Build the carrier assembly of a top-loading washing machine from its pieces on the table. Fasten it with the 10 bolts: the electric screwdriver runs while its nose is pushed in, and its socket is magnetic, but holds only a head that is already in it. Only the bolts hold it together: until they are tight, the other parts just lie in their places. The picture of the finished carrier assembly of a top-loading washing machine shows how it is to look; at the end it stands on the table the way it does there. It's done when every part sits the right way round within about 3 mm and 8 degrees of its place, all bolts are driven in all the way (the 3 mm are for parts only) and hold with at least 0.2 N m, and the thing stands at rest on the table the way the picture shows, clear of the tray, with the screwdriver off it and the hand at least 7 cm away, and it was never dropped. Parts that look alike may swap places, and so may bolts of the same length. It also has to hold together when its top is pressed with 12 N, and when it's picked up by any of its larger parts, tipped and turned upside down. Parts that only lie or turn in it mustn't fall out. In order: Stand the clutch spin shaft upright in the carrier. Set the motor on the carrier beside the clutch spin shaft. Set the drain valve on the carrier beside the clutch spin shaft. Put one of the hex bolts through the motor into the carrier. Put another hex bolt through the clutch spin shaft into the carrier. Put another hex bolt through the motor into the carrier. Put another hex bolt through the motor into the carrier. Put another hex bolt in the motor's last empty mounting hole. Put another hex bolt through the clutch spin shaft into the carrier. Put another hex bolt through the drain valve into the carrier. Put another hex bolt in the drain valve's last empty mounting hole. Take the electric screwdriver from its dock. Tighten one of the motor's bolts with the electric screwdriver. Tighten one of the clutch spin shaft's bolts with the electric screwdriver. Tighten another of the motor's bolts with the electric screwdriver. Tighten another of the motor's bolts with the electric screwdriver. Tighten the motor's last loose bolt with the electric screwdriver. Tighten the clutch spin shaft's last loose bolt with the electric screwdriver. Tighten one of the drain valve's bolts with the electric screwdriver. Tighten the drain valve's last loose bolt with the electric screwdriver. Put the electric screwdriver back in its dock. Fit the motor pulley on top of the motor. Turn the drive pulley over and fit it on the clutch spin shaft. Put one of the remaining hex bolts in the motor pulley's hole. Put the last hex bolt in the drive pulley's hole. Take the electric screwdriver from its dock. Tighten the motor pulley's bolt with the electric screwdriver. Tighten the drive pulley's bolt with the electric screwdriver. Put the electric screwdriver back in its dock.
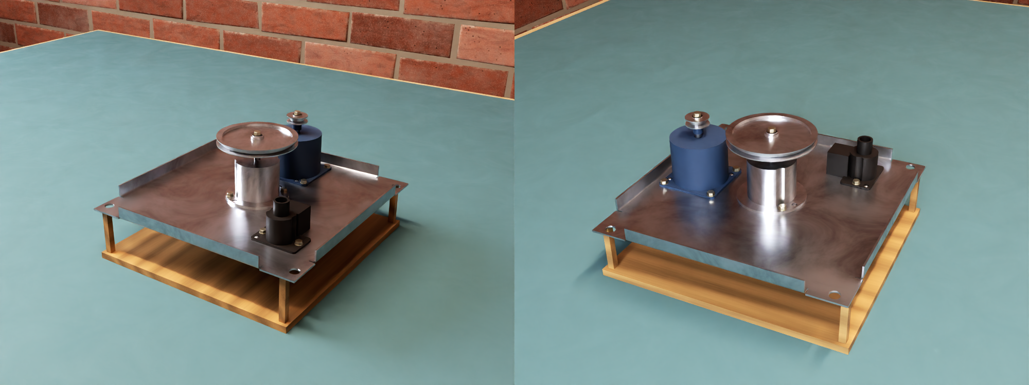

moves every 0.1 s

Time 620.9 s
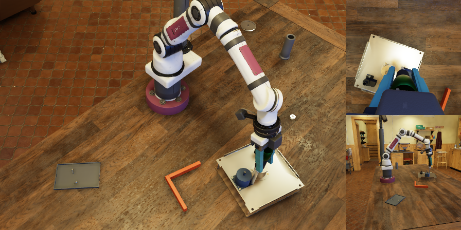C553 R572735381515597482425500434034

hold
R500504500
hold
hold
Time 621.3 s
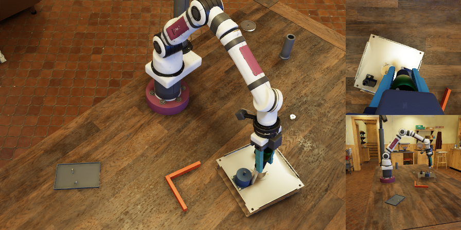C553 R572735381515597482425500434034

hold
hold
R499503500
R499504500
